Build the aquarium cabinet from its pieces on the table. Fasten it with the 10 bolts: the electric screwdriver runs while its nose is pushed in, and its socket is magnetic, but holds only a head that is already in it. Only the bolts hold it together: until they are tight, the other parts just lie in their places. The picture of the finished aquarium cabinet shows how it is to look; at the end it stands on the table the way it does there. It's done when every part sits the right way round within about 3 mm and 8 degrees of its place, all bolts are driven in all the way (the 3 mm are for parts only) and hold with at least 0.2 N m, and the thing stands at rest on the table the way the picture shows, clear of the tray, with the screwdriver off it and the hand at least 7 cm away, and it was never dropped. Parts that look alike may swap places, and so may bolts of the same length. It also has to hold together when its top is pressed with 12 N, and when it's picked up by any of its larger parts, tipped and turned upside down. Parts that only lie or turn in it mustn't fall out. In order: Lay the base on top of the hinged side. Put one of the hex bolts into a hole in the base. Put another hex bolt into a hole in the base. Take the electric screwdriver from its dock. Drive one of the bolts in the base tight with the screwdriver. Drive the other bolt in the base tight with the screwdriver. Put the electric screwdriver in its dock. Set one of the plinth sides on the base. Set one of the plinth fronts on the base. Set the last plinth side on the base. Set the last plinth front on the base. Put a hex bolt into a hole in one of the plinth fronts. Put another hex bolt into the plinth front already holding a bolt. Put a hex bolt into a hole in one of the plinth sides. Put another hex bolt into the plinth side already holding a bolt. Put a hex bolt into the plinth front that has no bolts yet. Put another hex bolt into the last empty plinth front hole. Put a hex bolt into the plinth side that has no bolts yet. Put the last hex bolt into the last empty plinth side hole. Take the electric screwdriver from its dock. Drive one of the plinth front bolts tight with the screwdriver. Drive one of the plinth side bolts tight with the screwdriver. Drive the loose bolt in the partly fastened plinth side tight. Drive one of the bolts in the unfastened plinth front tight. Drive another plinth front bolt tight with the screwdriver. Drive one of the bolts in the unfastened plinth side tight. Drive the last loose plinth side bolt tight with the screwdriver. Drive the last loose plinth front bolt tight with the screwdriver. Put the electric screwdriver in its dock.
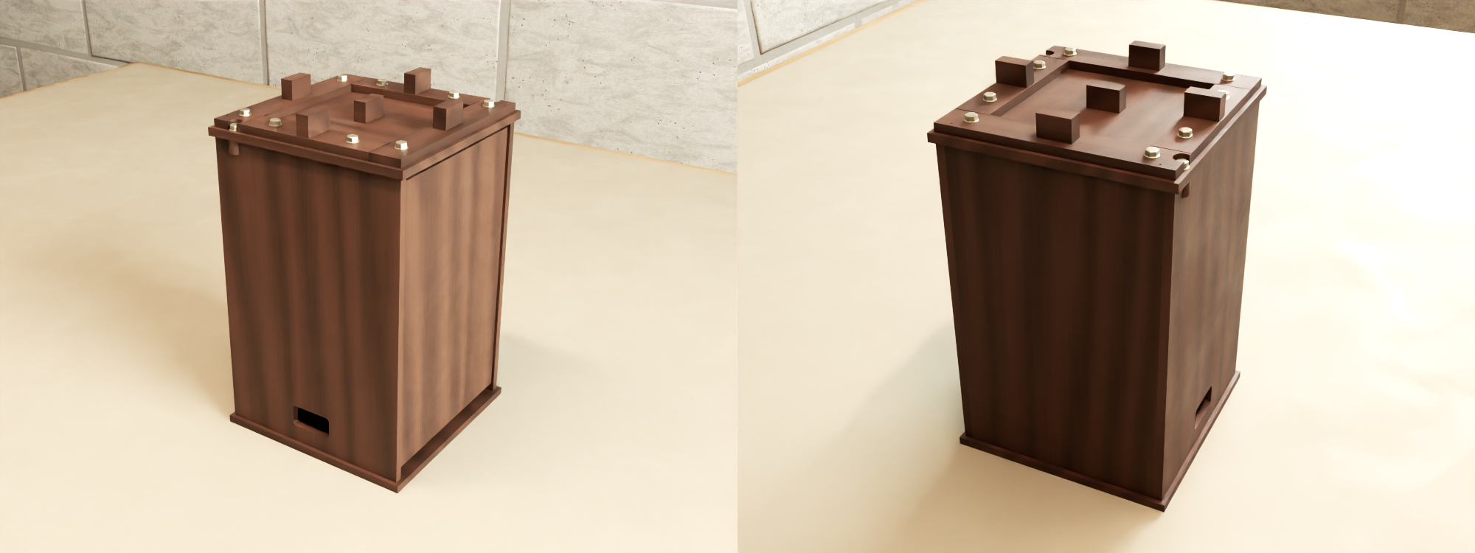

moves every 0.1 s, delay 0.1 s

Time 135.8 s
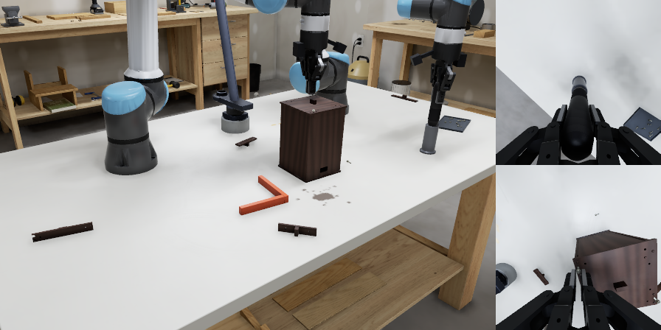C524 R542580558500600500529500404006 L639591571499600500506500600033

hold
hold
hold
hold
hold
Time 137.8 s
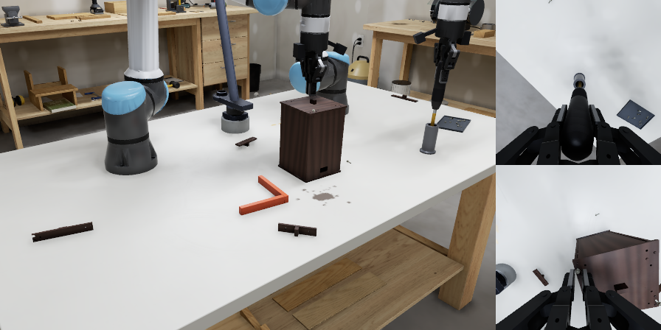C524 R543581558500600500529500404010 L639574571499600499505501600033

R500495500500500499500 L481473497500494500500
R499491497501502494500 L469477495500490500500
R496487492502504487489 L458476493500487500500
R493486485504506477500 L452476493500486500500
R492488479506508467500 L451478492500485501500
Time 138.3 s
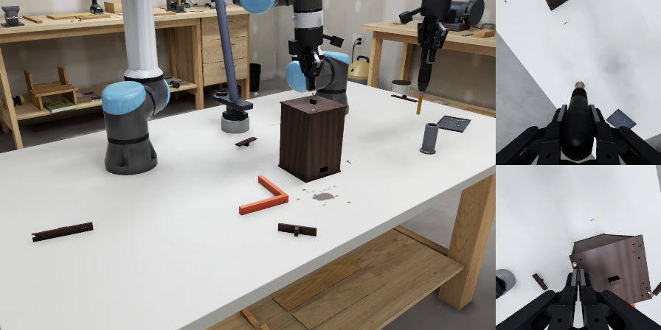C524 R542577556514599502525499403000 L623560568500600499488501599033

R490489475507510461500 L451478491500484501500
R489490474507511458500 L451478490501484501500
R490493477506510462500 L452478491500485501500
R493497481504508468500 L452479493500485501500
R499502486503505478500 L451481494500485500500
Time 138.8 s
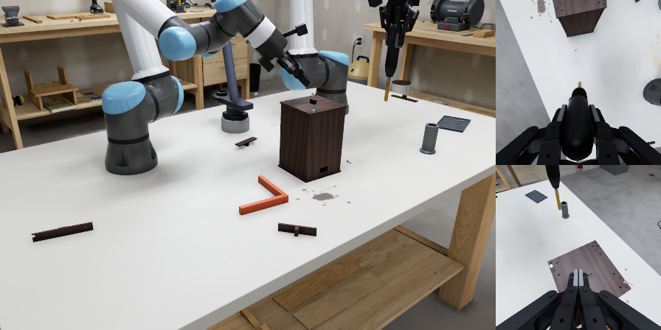C524 R536572543574567503506498400000 L597548564500600499460501592033

R504508491502503487500 L449482494500484500500
R508511495501501493500 L447482494500484501500
R510512499501500497500 L451483494500485501500
R509511500 L450484492500484501500
R505507500 L451487491500484501500
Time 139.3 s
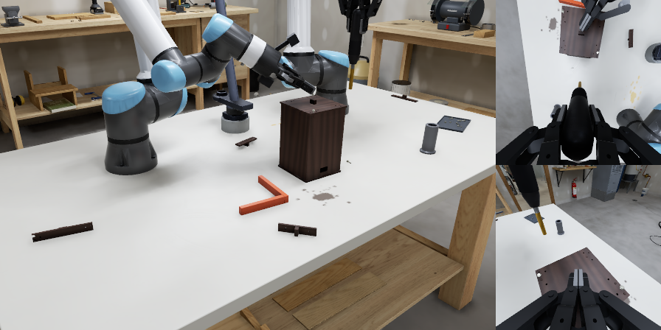C524 R539576540584554502502500400000 L569539562501600499435501576033

R502504500 L453492491500485501500
L456498492500486501500
L464503495500489501500
L475506497500492501500
L486507499
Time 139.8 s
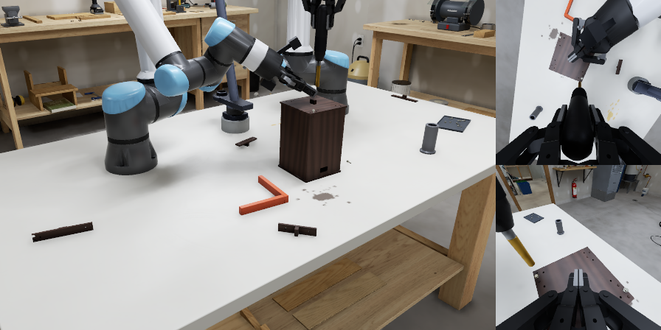C524 R540578540585553502502500400000 L546537558501600500418501557033

L496506500500499501500
L500504500
hold
hold
hold
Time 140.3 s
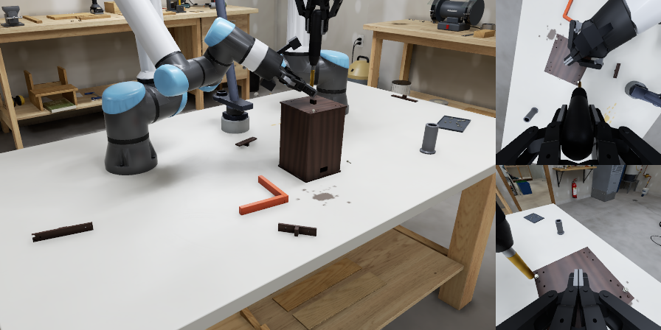C524 R540577540585553502502500400000 L544540558500600500416500555033

hold
hold
hold
hold
hold
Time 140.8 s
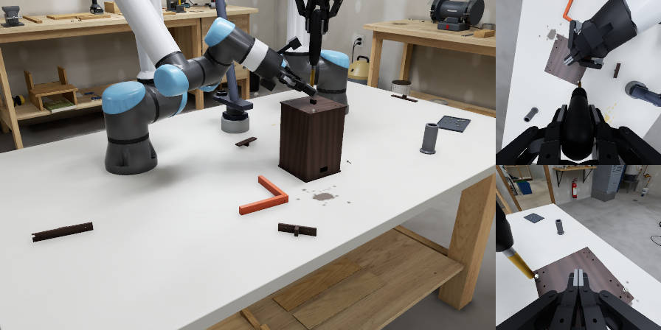C524 R540577540585553502502500400000 L544540558500600500417500555033

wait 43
R500501500 L502500500
R500502500 L503501499
R500503500 L502502498
R500503500 L500503499
R500503500 L500502500
R500503500 L500501500
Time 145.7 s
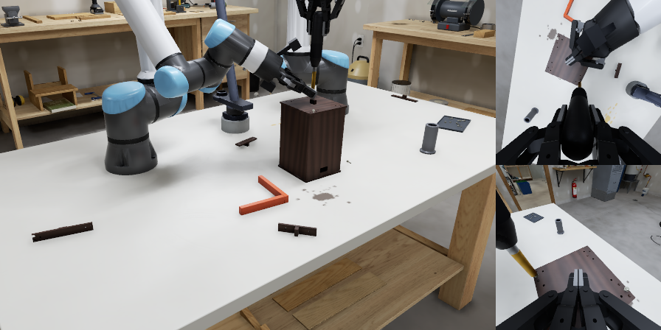C524 R540579540585553502502500400000 L545541558500600500416500555033

L500501500
L500502500
L500502500
L500504500
L500505501
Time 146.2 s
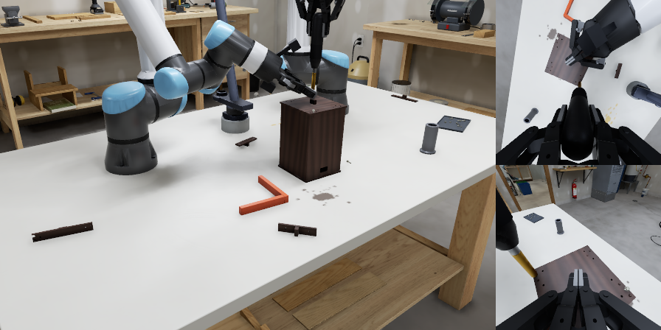C524 R540579540585553502502500400000 L545542558500600500417500555033

L500505501
hold
hold
hold
hold
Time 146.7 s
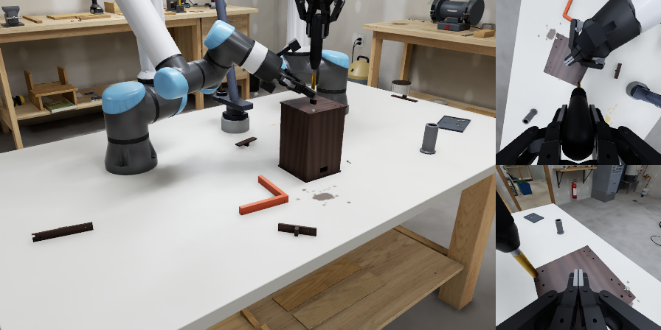C524 R540579540585553502502500400000 L545542558499600500416499555033

hold
hold
hold
hold
hold
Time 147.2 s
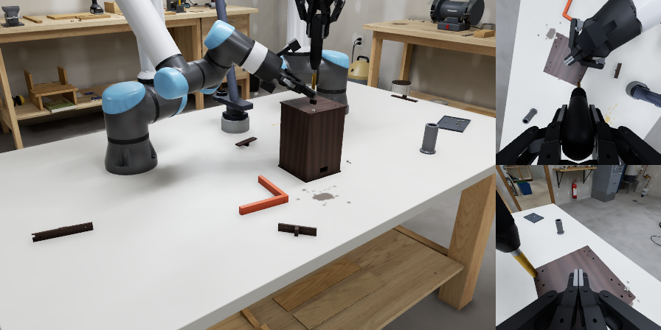C524 R540579540585553502502500400000 L545543558499600500416499555033

L500503500
hold
L501503500
hold
hold
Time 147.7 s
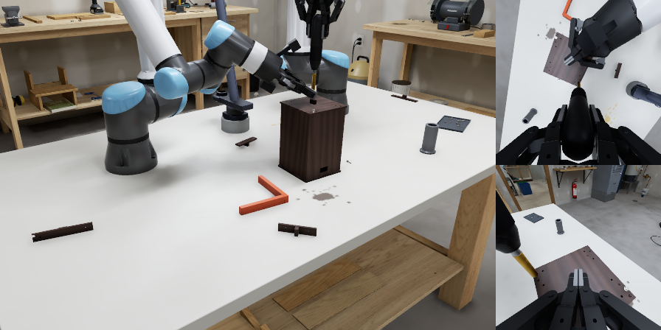C524 R540579540585553502502500400000 L545543558499600500417499555033

L501503500
hold
L500503500
hold
R500502500
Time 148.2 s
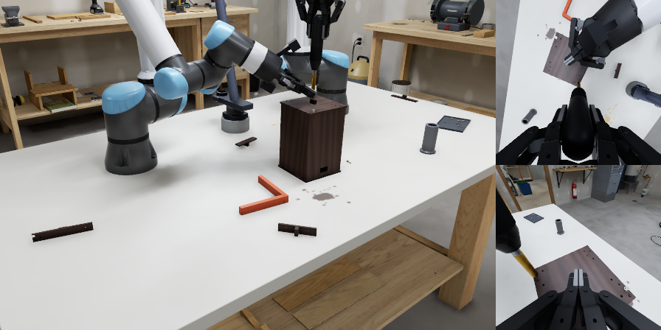C524 R540579540585553502502500400000 L545543558499600500416499555033

L500503500
hold
hold
hold
L501503499
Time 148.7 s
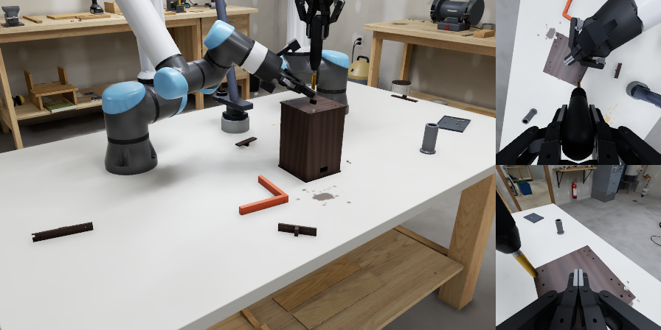C524 R540579540585553502502500400000 L545543558499600500416499555033

hold
L501504499
hold
hold
hold
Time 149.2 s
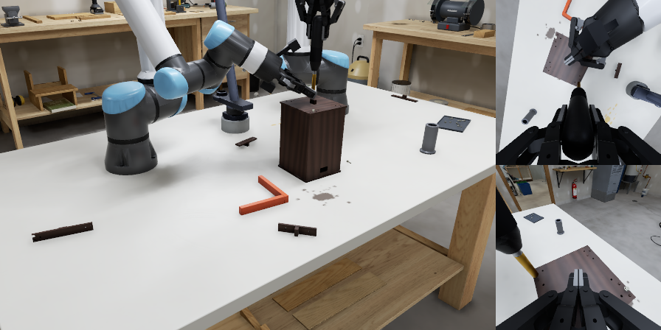C524 R540579540585553502502500400000 L545543558499600501416499555033

hold
L500503500
hold
hold
hold
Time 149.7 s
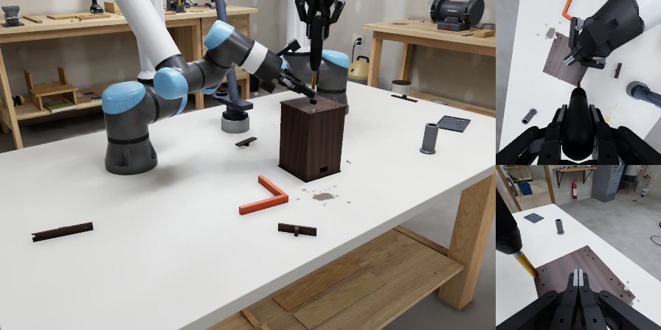C524 R540579540585553502502500400000 L545543558499600500416499555033

hold
L500504500
hold
L501503500
hold
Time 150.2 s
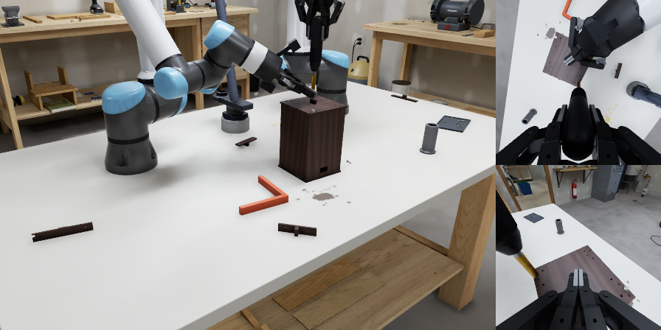C524 R540579540585553502502500400000 L544544558500600500416499555033

hold
hold
L500503500499500499500
hold
L501503499
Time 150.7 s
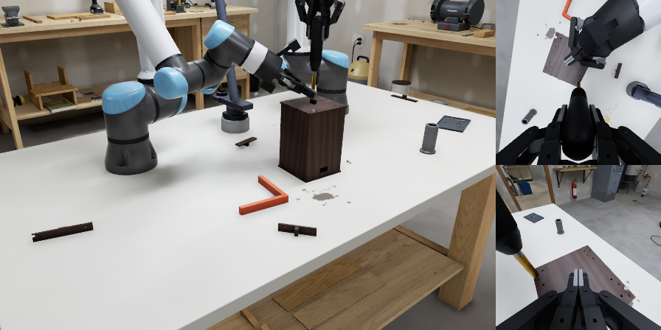C524 R540579540585553502502500400000 L545544558499600500416499555033

hold
hold
hold
L500503499
hold
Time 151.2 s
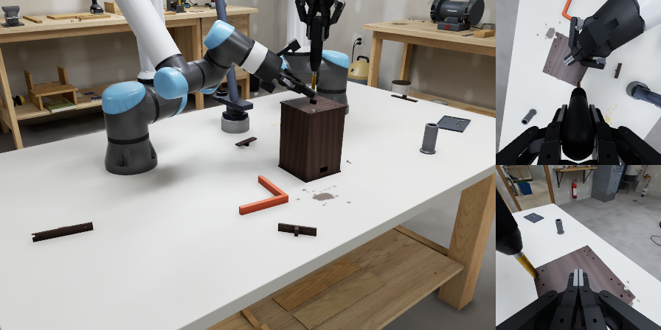C524 R540579540585553502502500400000 L545544558499600500416499555033

hold
hold
hold
L500503500
hold
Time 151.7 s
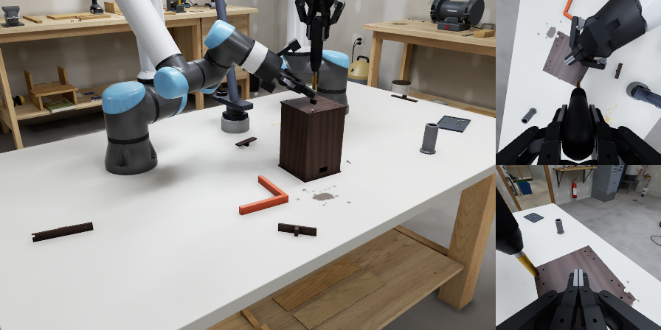C524 R540579540585553502502500400000 L545544558500600500416500554033

hold
hold
hold
hold
hold
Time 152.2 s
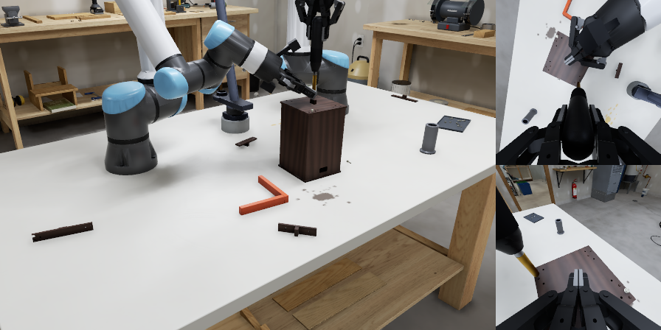C524 R540579540585553502502500400000 L545544558500600500416500555033

hold
hold
hold
hold
hold
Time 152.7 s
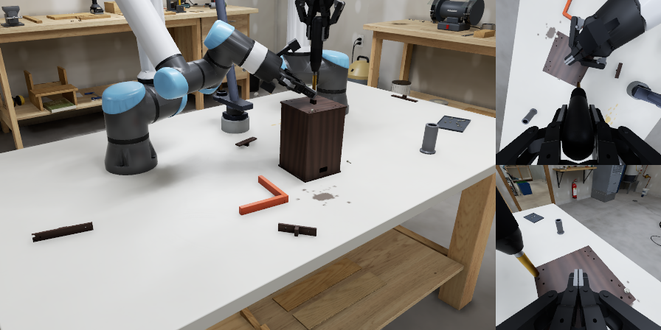C524 R540579540585553502502500400000 L545544558500600500416500555033

hold
hold
hold
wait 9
L500500499
L501497499
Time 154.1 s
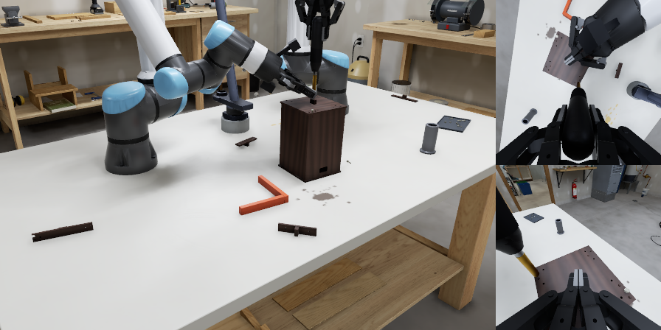C524 R540579540585553502502500400000 L545544558500600500416500555033

L501495499
L500493499
L499490499
L500490499
L500488493
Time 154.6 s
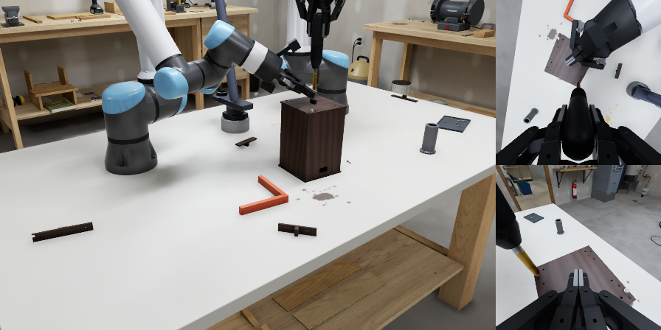C524 R540579540585553502502500400000 L545541558500600499416500555033

L500483485
L498480474
L496480462
L494488455
L493497453
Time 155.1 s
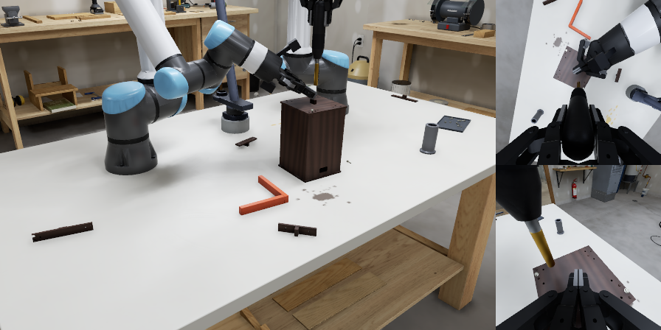C524 R540579540585553502502500400000 L544532547500600499416501555033

L493507453
L494514457
L495516467
L497516476
L499512487
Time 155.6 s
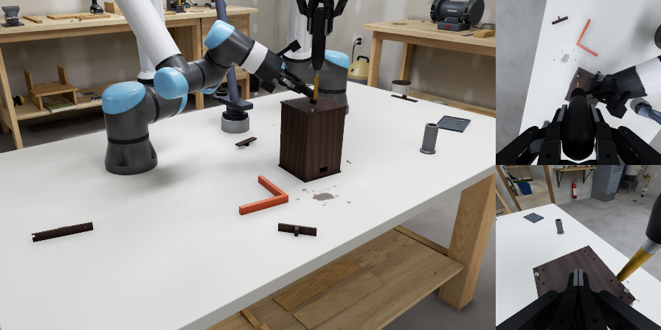C524 R540579540585553502502500400000 L540536524500600500416500555033

L499507495
L500503500
hold
L501501500
L500501500
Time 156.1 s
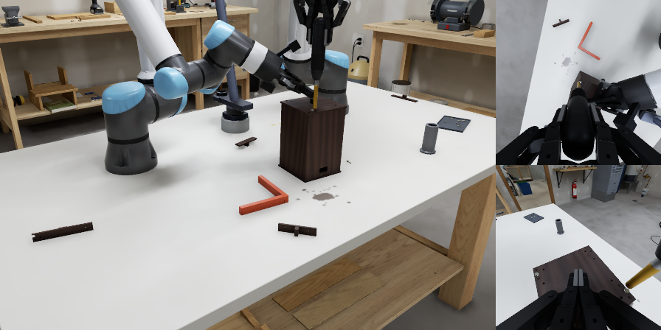C524 R540579540585553502502500400000 L540541520500600499417500555033

L500501501
L499502501
L500502500
L500503500
L500504500
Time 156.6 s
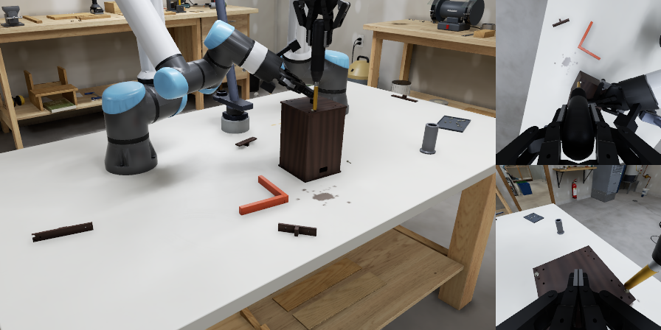C524 R540579540585553502502500400000 L540541520500600499417501555033

L500505500
L500505500
hold
hold
hold
